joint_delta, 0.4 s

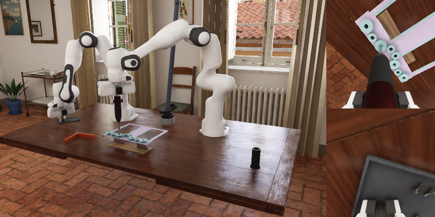R joints -47 24 -5 147 15 9 -140, 307 -711 17, 0 0 -100, -96 28 0, 11. L joints 15 15 28 109 -8 58 -81, 519 -43 280, 0 0 -100, -78 62 0, 37. Camera 1797 916 669, -85 -45 -27, -46 89 -1

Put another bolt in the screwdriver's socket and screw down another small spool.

R513479491511494510511503 L500499500499501501500490
